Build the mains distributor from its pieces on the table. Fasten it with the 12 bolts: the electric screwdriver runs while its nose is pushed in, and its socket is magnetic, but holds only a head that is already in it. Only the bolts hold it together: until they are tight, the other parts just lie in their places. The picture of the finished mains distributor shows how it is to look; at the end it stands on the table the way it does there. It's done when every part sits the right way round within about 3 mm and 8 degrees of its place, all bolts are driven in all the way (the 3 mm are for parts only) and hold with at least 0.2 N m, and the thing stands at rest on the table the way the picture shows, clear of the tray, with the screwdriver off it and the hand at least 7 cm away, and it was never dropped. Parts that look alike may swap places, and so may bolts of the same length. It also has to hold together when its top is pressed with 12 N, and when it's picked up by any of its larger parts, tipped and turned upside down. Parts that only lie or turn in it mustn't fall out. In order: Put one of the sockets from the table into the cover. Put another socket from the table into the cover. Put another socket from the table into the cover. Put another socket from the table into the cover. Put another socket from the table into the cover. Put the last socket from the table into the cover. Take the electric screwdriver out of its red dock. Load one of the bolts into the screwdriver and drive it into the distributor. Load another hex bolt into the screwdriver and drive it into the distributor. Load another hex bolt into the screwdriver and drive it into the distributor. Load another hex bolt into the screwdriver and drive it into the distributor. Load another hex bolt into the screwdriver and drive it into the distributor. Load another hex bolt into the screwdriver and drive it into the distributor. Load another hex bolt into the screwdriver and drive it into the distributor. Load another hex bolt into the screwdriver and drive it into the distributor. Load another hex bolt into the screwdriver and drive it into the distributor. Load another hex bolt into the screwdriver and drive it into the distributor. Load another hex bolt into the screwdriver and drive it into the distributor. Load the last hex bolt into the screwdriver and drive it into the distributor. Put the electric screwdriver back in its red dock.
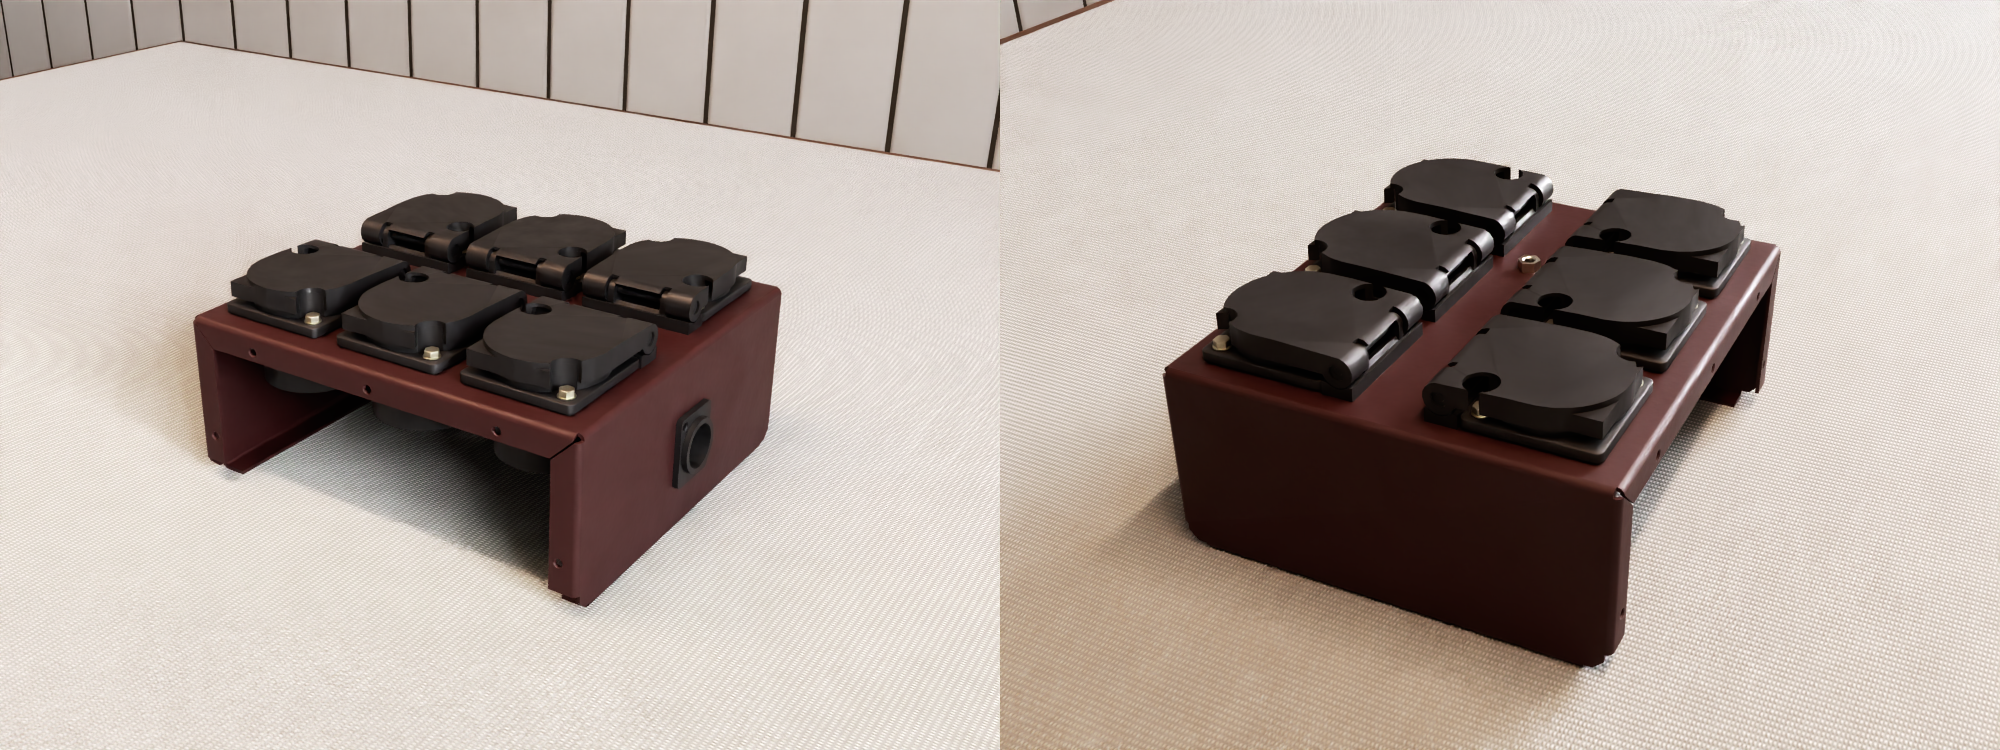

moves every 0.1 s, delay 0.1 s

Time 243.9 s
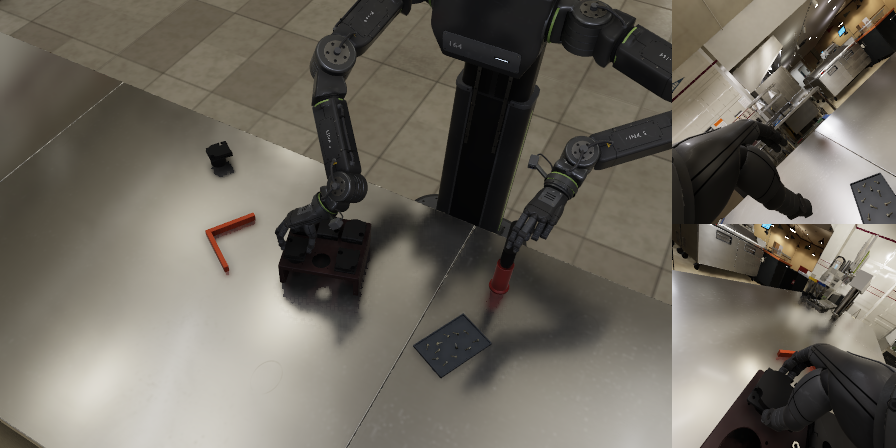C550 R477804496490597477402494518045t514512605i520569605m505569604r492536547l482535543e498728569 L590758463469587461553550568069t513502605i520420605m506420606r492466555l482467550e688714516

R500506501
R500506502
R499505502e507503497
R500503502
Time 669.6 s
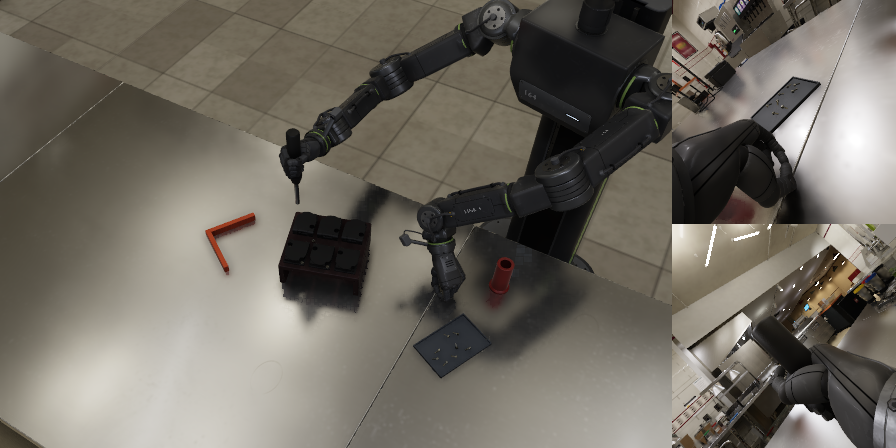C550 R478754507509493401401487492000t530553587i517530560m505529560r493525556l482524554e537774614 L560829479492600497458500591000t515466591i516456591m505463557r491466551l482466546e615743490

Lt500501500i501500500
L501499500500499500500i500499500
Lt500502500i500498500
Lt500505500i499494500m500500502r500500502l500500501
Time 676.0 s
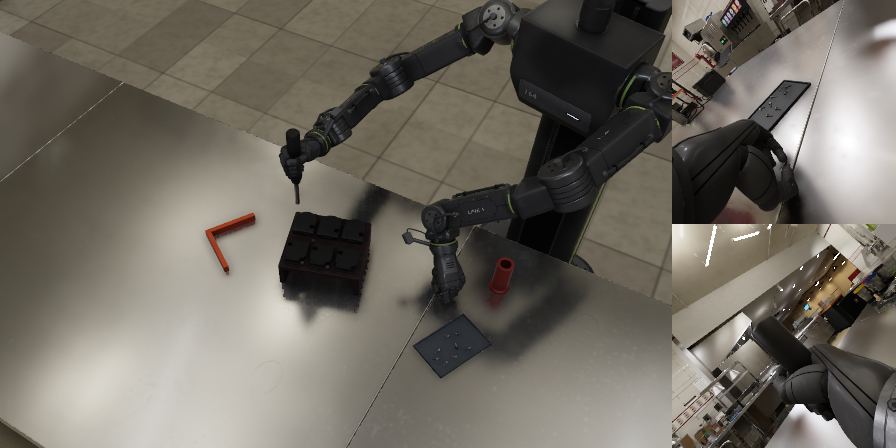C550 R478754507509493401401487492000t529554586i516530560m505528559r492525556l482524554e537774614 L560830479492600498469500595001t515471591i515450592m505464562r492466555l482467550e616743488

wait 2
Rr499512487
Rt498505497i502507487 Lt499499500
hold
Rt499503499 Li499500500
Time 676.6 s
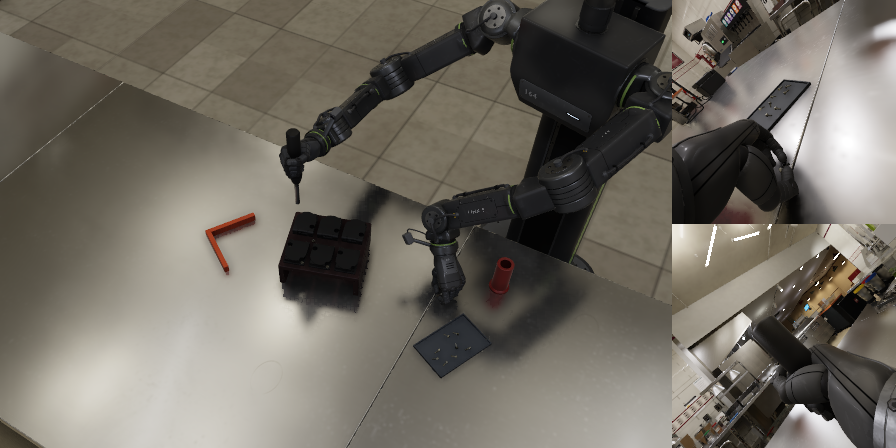C550 R478754507509493401401487492000t529554586i517530560m505528559r493525556l482524554e537774614 L560831479492600497469500595001t514470590i515450592m505464562r492466555l482467550e616743488

Rt500501500
hold
hold
Rt499502499
L501501501
Lt500496500i500505500
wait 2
Lt500497500i500504500
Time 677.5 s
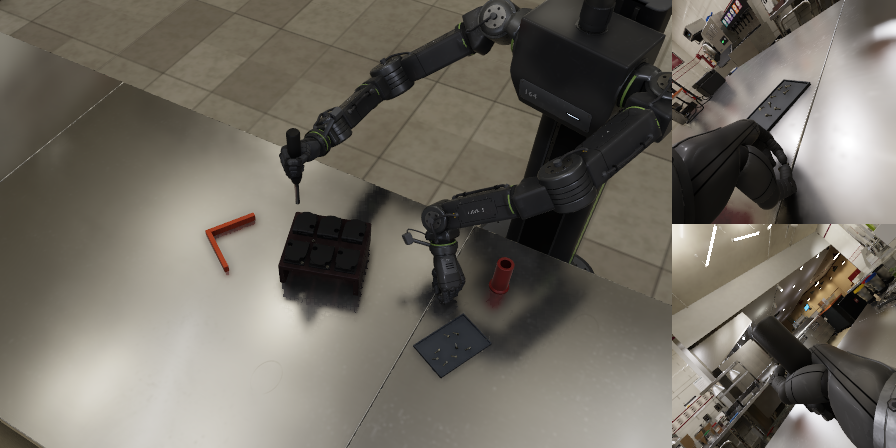C550 R478754507509493401401487492000t530553587i517530560m505528559r493525556l482524554e537774614 L560831479492600497468500595000t514467590i516454591m505464562r492466555l482467550e616743489

Ri501508487 L502500501t500497500
Rr498512487 Lt500500499i500501499
Lt501498498i501503498m500499498r500500499l501500499
Lm500500497r500500497l501500498
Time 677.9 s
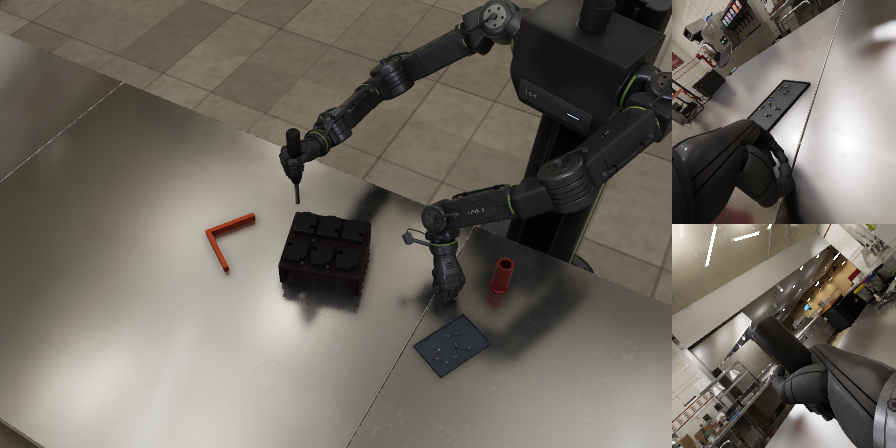C550 R478754507509493401401487492000t530553587i517530560m505528559r493525556l482524554e537774614 L560830479492600497468500595000t514466590i516455592m505464562r492466555l482467550e616743488

Lt501497499
Li500503499m500500497l500500498
Lr500500498l500500498
Lm500500498r500500498
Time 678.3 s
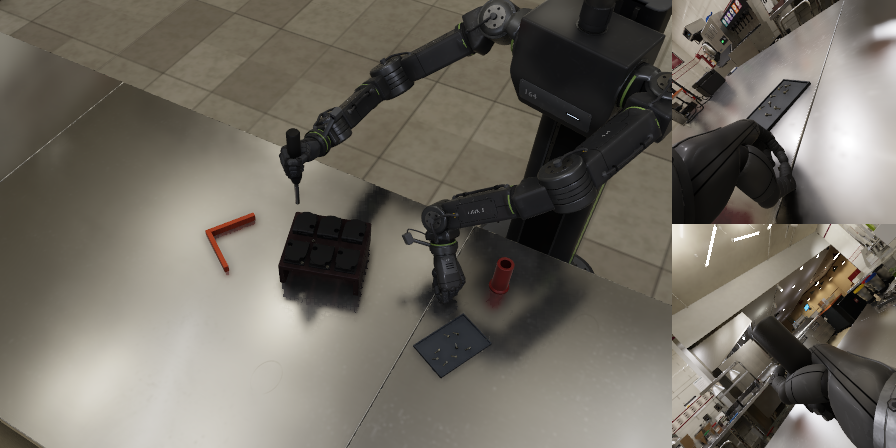C550 R478754507509493401401487492000t530553587i517530560m505528559r492525556l482524554e537774614 L560831479492600498468500595000t515466590i516455591m505464559r492466553l482467548e616743488

L502499501m500500498r500500498l500499498
L502497500m500500498r500499498
L501495500t500498499
Rr499512487 L501493500m500499499l500499499
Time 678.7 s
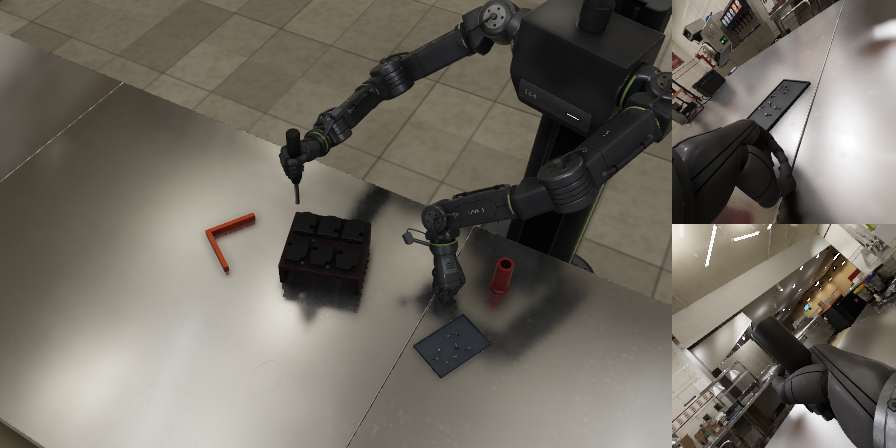C550 R478754507509493401401487492000t530553587i517530560m505528559r492525556l482524554e537774614 L560830480492600498469500595000t515466590i516455591m506463556r492466550l482466546e616743488

L501492500
Lt500498499
L501496500i501502499m500500501
Ll501501501
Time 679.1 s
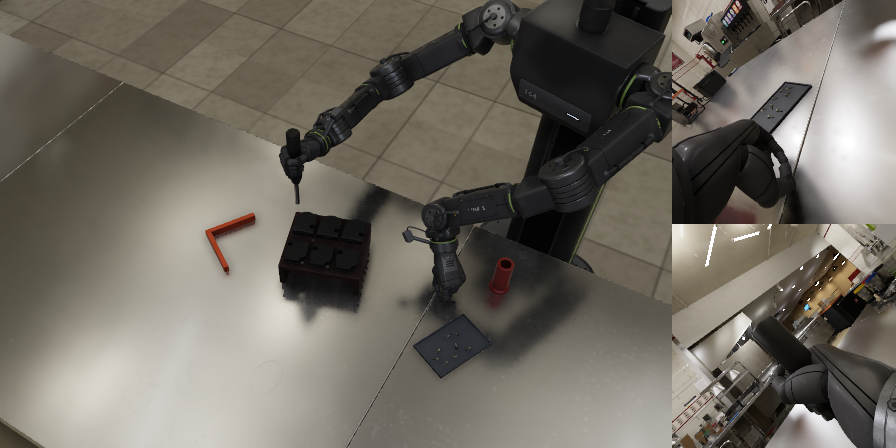C550 R478754507509493401401487492000t530553587i517530560m505528559r493525556l482524554e537774614 L560828479492600498469500595000t515466590i516455591m506463555r492465550l482465545e616742488

Lt500499499i500502499r500500501
hold
hold
Ri501508488
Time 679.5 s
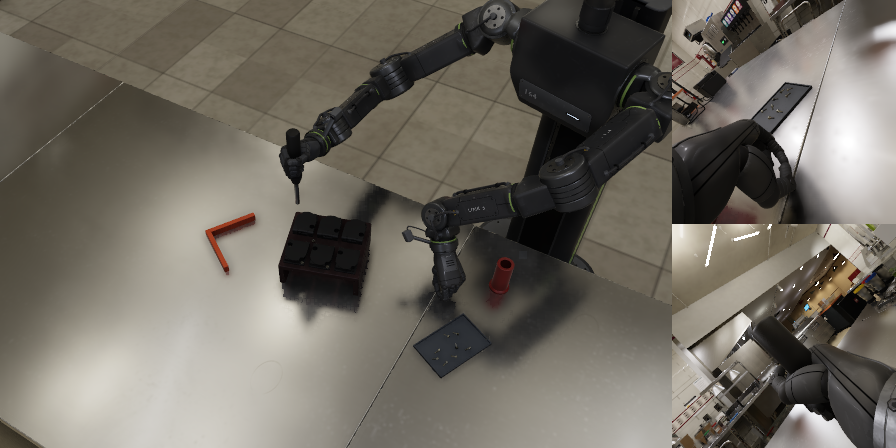C550 R478754507509493401401487492000t530553587i517530560m505528559r493525556l482524554e537774614 L559828479492600498469500595000t515467590i516456591m506463556r492465550l482466546e616742488

L502499500m500500501
hold
hold
Rt498503498
hold
Rt498504498
Rt498503498
Rt499502499
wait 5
Rt499503498
hold
hold
Rt498504498
hold
hold
Rt499502499
hold
hold
Rr498512487
hold
L502497501500497501500
Rt499503498 L502495501500494501500
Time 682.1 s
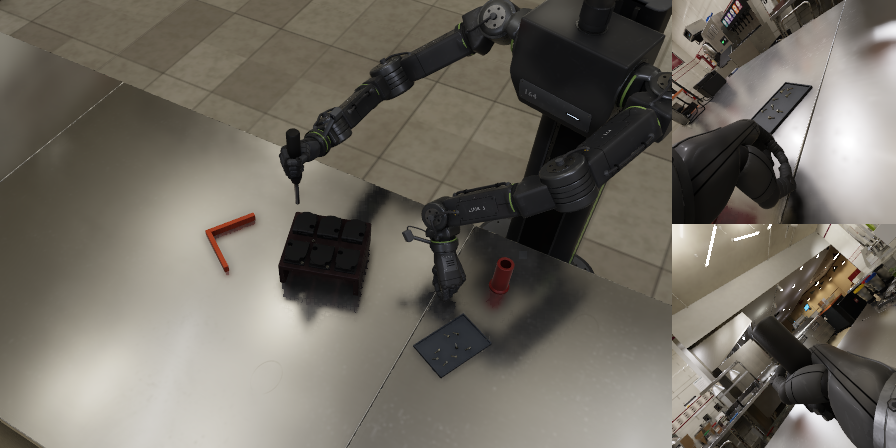C550 R478754507509493401401487492000t530553586i516530560m505528559r492525556l482524554e537774614 L560828479492600498469500595000t515467590i516456591m506463557r492465550l482466546e616742488

Ri501508487 L502496500500492500500
L502499500500491500500e494503508
Rt498504498r499512487 L502504500500493500500
L501508500t499499500
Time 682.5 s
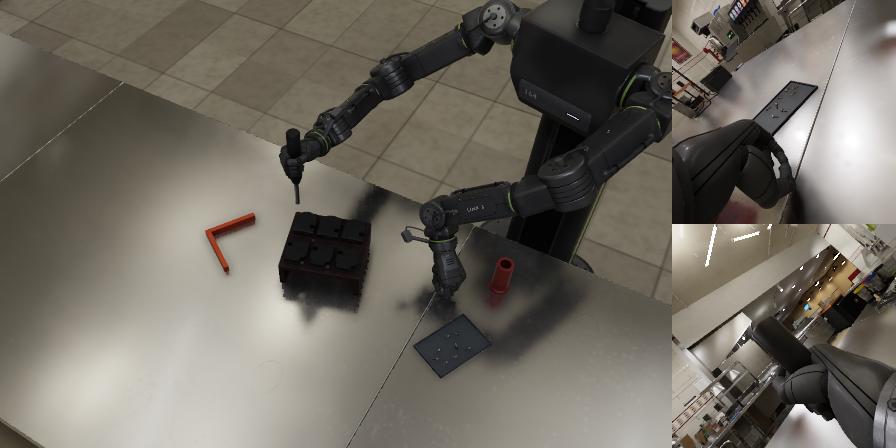C550 R478754507509493401401487492000t530554586i516530560m505528559r492525556l482524554e537774614 L560827479492600497461500592000t515467590i516456591m506463557r492465550l482466546e616742488

L501507500500498500500
Lt500499500
Rt498504498 Li500501500
Lt501500500i500499500
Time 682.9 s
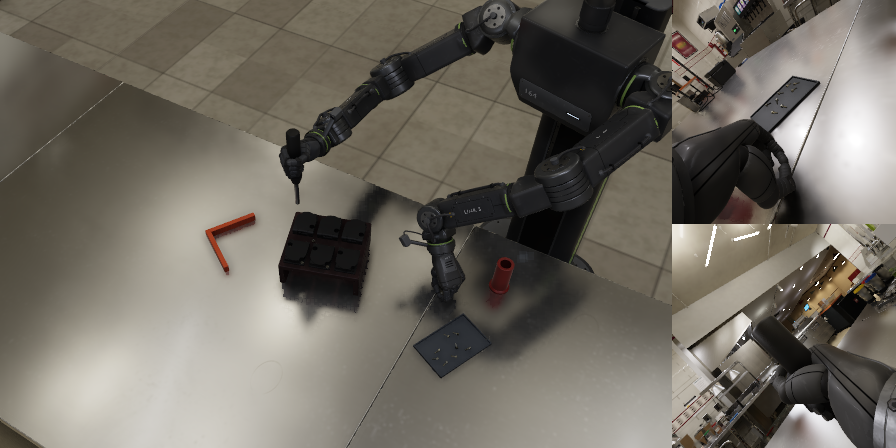C550 R478754507509493401401487492000t529554586i516530560m505528559r493525556l482524554e537773614 L560830479492600497458500591000t514467590i516456591m506463557r492465550l482466546e615744490

Rt498505497 Lt501502500
Lt500503500i500498500
Lt500505500i499495500m500500502r500500502l500500501
Li499495500
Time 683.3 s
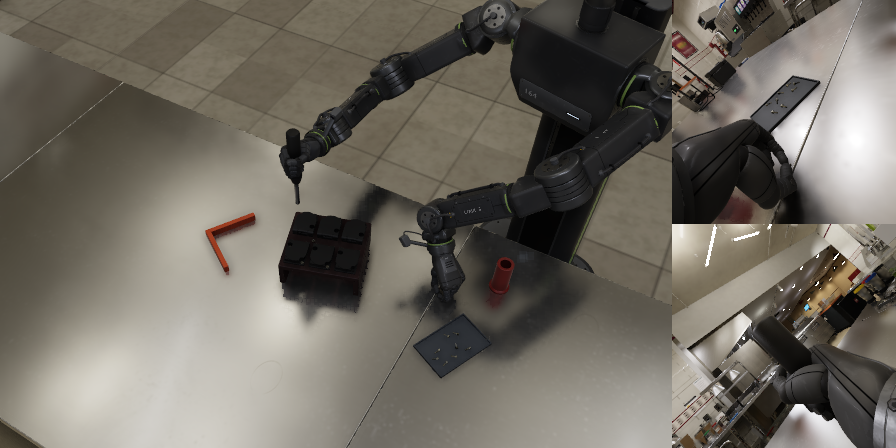C550 R478754507509493401401487492000t529554586i516530560m505528559r493525556l482524554e537773614 L560830479492600497458500591000t515468590i516454592m506463557r492465550l482466546e615744490

Ll500500501
Rt498505497 Lm500500502r500500502l500500501
Ll500500501
Lm500500502r500500502l500500501
Ll500500501
Rt498506496 Lm500500501l500500501
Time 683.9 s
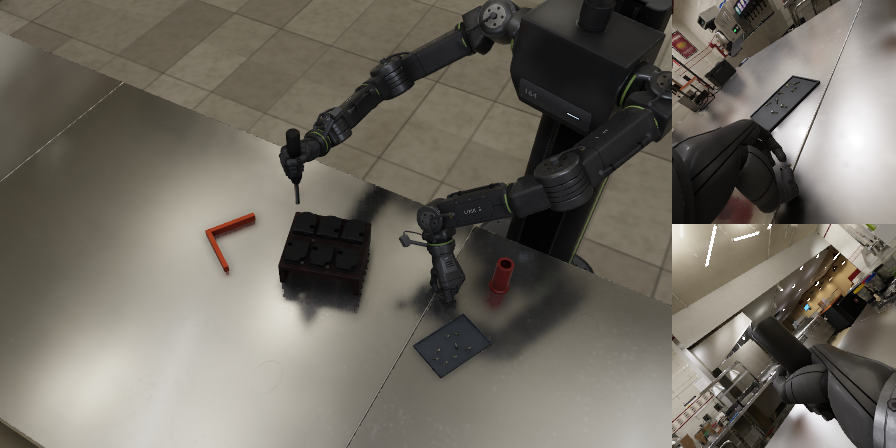C550 R478754507509493401401487492000t529554586i516530560m505528559r493525556l482524554e537773614 L560830479492600497458500591003t515472590i515449592m506463561r492465554l482466548e615744490

Lm500500501r500501501l500501502
hold
Ri502507487
hold
Rt498505497
Rt499502499
Rt500501500m499509490
Rt500501500
hold
L502497501
Rm500509489 L504492502
L506489503t500499500i500501500e500489496
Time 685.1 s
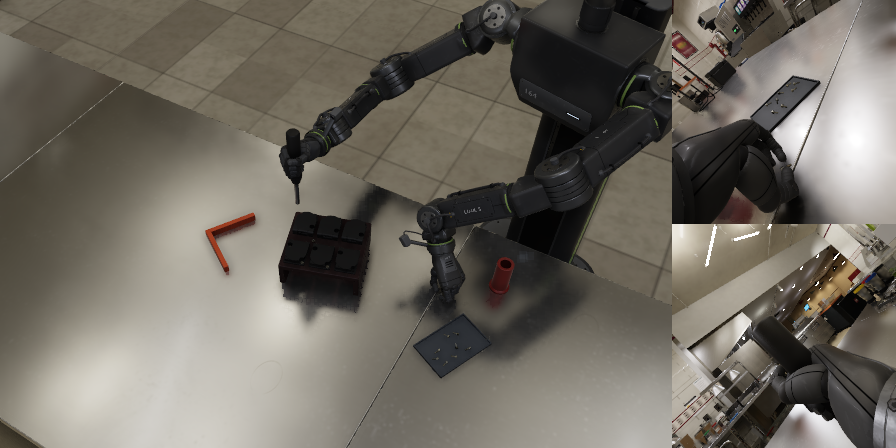C550 R478754507509493401401487492000t530553587i517530560m504529560r493525556l482524554e537773614 L560829480492600497458500591003t515472590i515449592m506463562r492466555l482467550e615744490

L510490505t500497499i500503499m500500499r500500498l500499499
L511493505m500500497l500500498
Lr500500497
Rm500509489 Lt500501501i500499501m499500501r500500502l500500501
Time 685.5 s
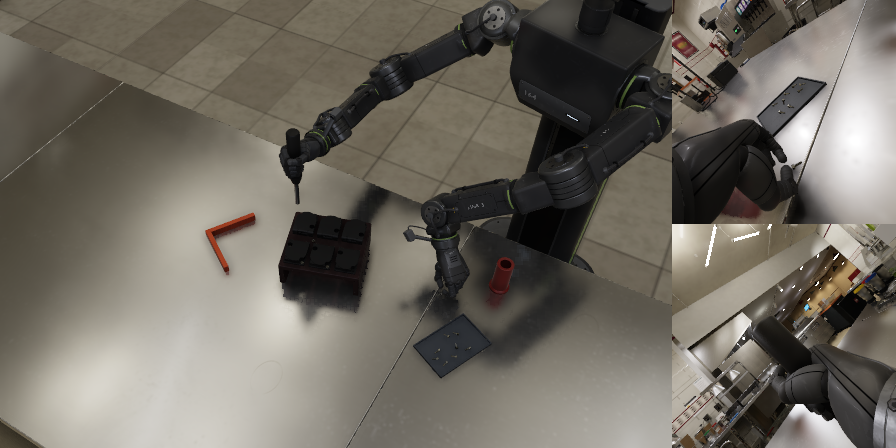C550 R478754507509493401401487492000t530553587i517530560m504529560r493525556l482524554e537774614 L562827481492600497458500591000t515470589i515452591m506463560r492466554l482467548e616740488

Lr500500502
Lm500500502
Lm500500501
Ri501508487 Lm500500501
hold
hold
hold
Rt498502498
Rt498503498
hold
Rt499502499
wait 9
Rl500511484
hold
hold
Rm500509488
hold
hold
Rl499510484
hold
L501500500500501500500
Ri501508488 L500500499500503500500
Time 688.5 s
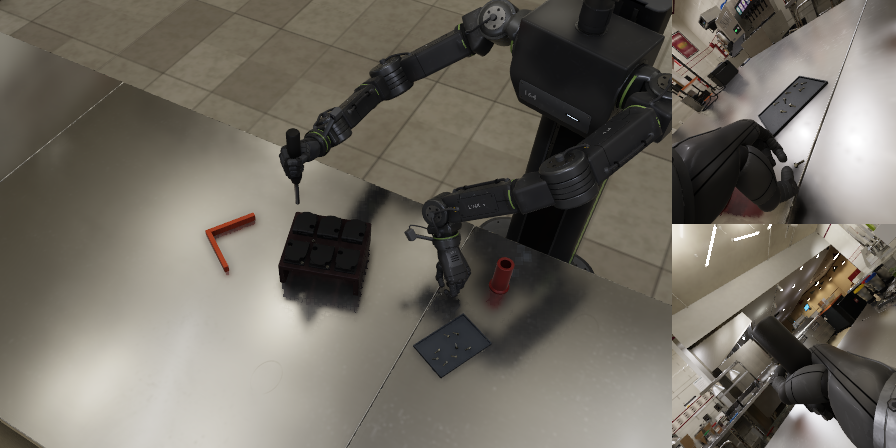C550 R478754507509493401401487492000t530553586i517530560m505528559r493525556l482524554e537774614 L563827481492600497458500591001t515471591i515451592m505463562r492466555l482467550e616739488

L499500498500505500500
Rl499510484 L498501498500506500500
L497501498500507501500
L497501498500507501500
